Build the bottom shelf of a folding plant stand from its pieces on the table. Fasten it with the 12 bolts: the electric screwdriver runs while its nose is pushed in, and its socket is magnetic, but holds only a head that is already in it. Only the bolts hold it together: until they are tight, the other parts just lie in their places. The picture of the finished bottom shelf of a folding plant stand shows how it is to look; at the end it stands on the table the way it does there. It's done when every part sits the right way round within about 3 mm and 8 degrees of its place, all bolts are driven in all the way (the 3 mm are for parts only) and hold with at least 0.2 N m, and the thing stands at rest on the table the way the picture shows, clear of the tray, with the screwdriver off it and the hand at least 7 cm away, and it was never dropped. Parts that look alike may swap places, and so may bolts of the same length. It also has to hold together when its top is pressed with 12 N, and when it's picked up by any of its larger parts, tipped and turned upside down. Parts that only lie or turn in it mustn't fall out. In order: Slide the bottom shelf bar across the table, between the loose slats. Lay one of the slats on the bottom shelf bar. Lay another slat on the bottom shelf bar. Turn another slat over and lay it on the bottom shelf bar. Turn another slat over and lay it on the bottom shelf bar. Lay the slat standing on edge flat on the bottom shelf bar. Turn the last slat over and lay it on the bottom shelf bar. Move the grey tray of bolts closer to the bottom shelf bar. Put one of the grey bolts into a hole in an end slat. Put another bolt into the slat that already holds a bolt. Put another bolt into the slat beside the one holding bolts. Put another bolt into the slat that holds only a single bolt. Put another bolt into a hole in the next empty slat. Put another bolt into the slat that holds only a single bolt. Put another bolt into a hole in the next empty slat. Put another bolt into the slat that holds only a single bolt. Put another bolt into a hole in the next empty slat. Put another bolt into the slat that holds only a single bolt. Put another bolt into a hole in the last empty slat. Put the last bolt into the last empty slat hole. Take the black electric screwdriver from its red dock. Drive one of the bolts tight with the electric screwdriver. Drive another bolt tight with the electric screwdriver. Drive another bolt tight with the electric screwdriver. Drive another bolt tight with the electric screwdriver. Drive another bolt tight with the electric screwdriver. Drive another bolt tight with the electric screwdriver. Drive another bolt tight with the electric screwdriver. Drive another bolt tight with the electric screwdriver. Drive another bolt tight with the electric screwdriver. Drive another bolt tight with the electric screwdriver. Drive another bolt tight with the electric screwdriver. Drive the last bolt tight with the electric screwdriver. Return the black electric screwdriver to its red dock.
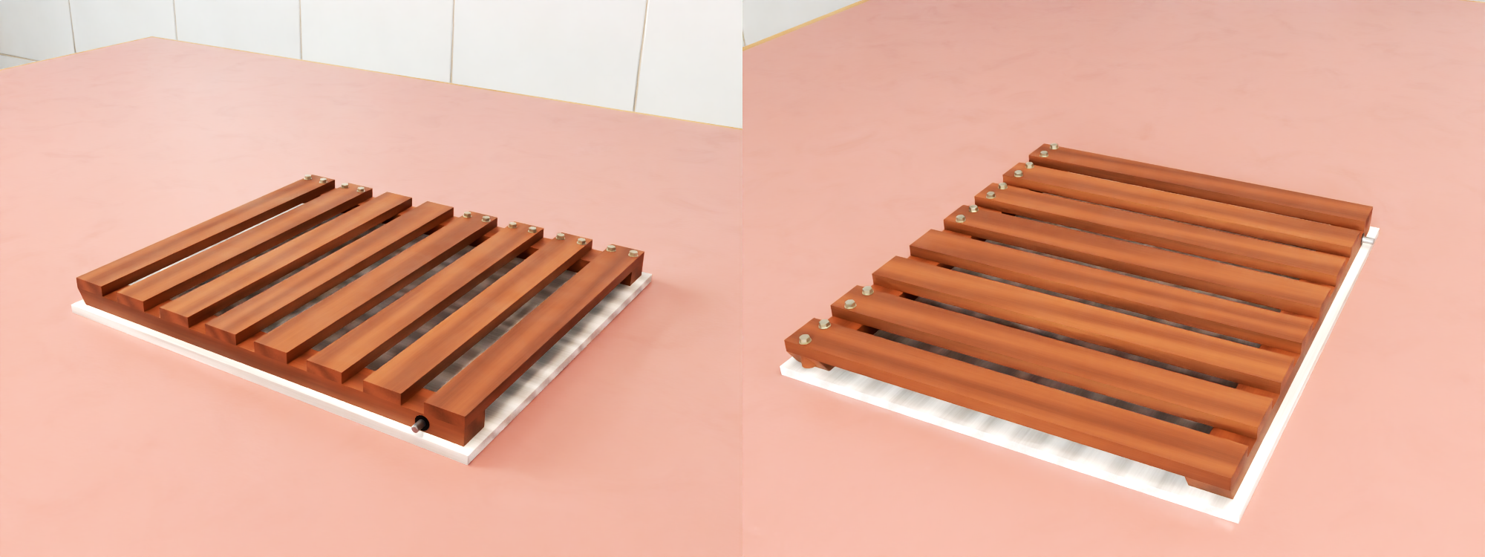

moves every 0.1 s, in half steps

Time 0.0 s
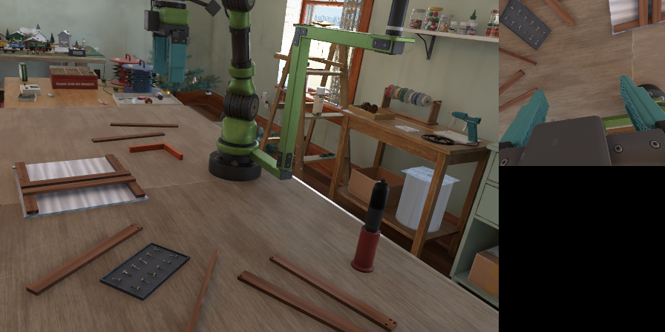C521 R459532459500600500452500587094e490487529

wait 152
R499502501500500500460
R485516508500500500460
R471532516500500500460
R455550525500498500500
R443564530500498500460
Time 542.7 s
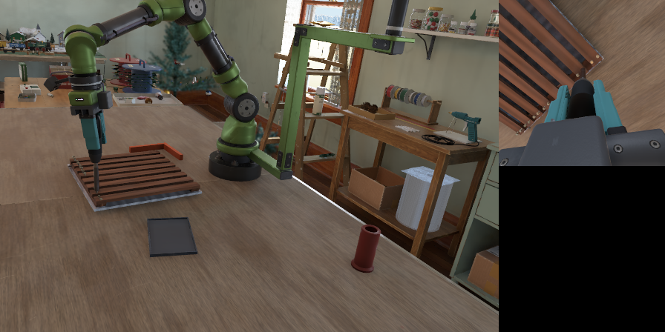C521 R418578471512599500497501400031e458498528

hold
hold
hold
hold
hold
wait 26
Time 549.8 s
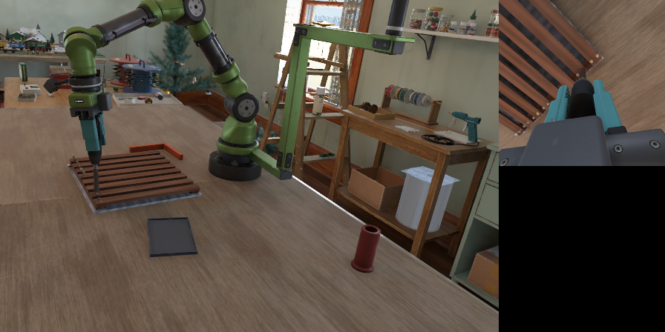C521 R418579471512599500497501400031e458498528

hold
hold
hold
hold
hold
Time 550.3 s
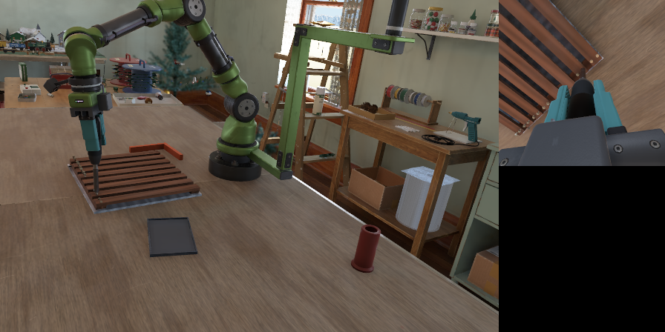C521 R418579471512599500497501400031e458498528

hold
hold
hold
hold
hold
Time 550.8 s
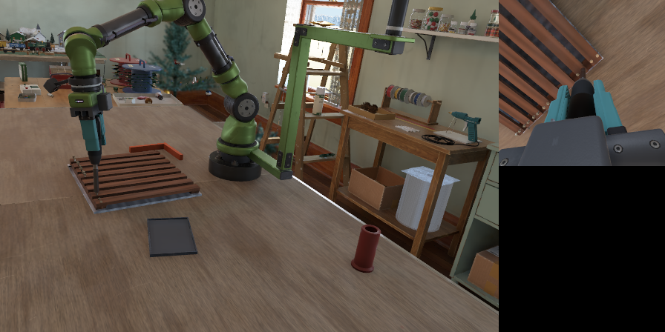C521 R418579471512599500497501400031e458498528

hold
hold
hold
hold
hold
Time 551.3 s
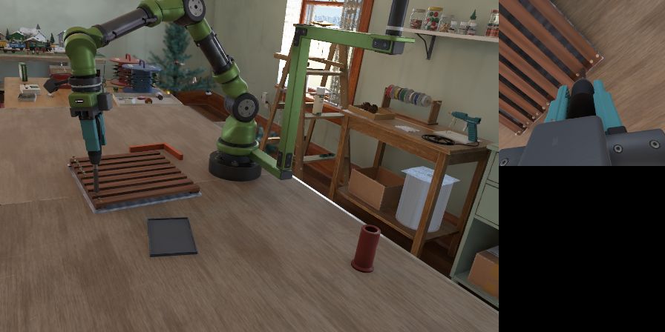C521 R418579471512599500497501400031e458498528

hold
hold
hold
hold
hold
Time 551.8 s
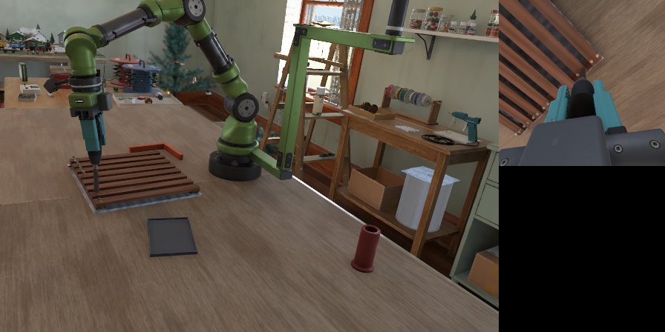C521 R418579471512599500497501400031e458498528

hold
hold
hold
hold
hold
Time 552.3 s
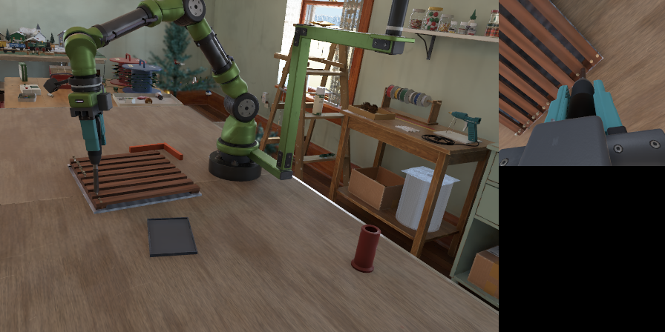C521 R418579471512599500497501400031e458498528

hold
hold
hold
hold
hold
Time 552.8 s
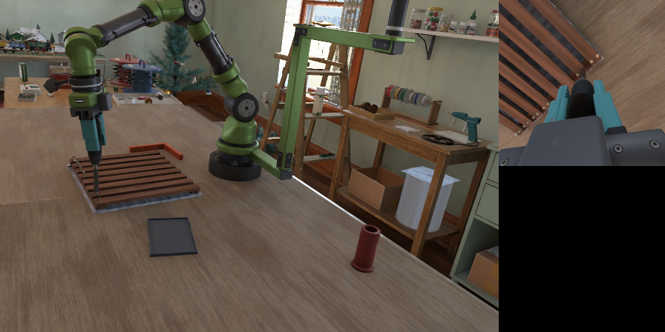C521 R418579471512599500497501400031e458498528

hold
hold
hold
hold
hold
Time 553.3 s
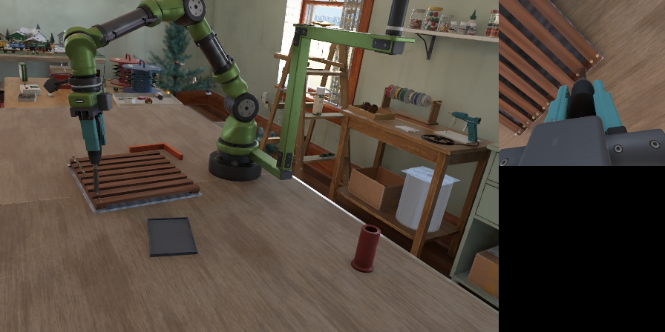C521 R418579471512599500497501400031e458498528

hold
hold
hold
hold
hold
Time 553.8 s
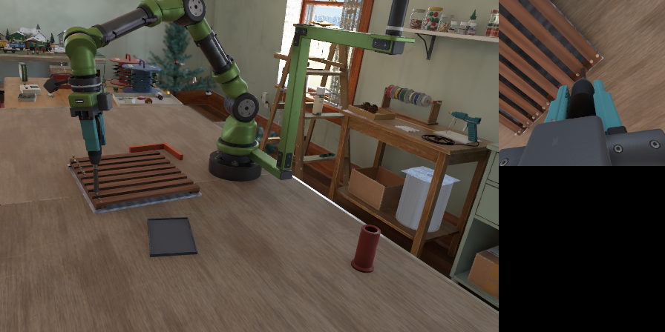C521 R418579471512599500497501400031e458498528

hold
hold
hold
hold
hold
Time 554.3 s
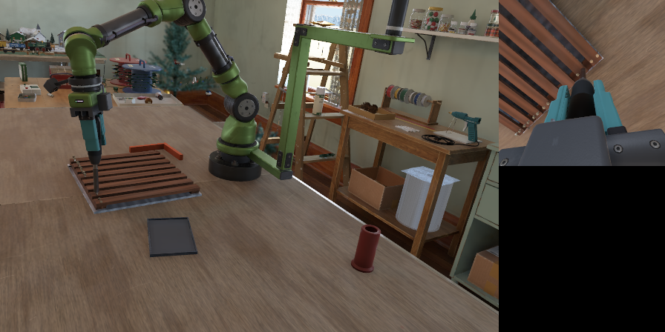C521 R418579471512599500497501400031e458498528

hold
hold
hold
hold
hold
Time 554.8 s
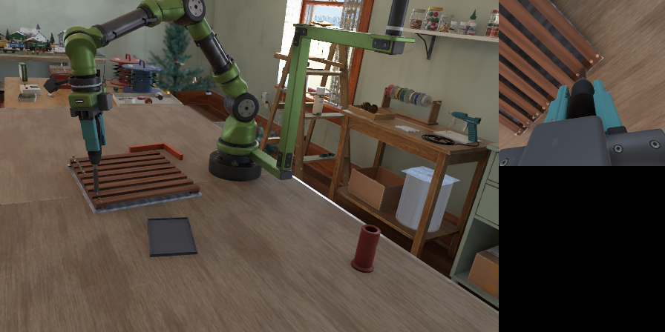C521 R418579471512599500497501400031e458498528

hold
hold
hold
hold
hold
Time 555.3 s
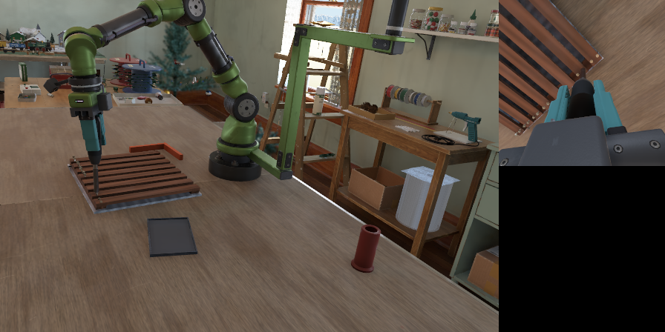C521 R418579471512599500497501400031e458498528

hold
hold
hold
hold
hold
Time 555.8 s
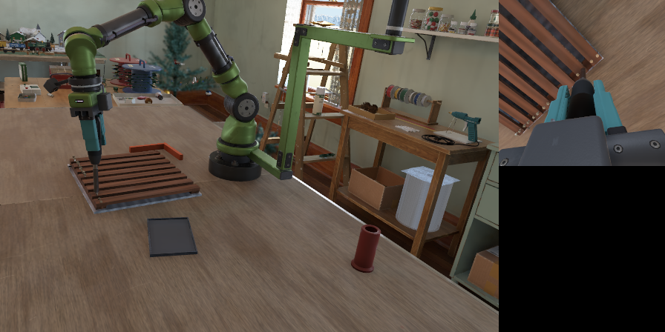C521 R418579471512599500497501400031e458498528

hold
hold
hold
hold
hold
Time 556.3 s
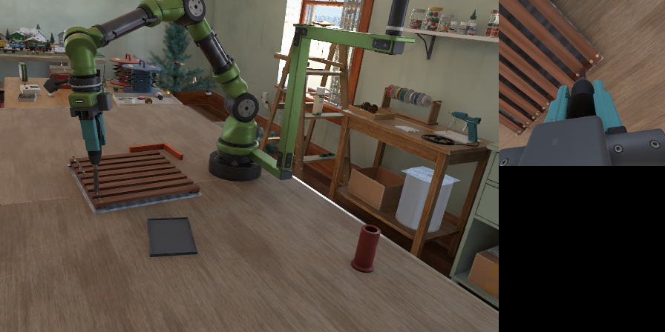C521 R418579471512599500497501400031e458498528

hold
hold
hold
hold
R500502500
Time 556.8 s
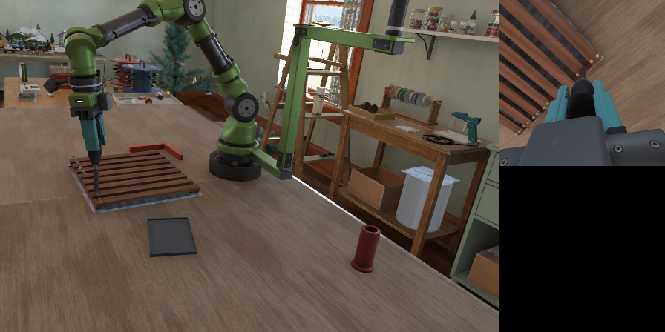C521 R418579471512599500497501400031e458498528

R500500500
R501498501
R501496501
R500494500
R499494499
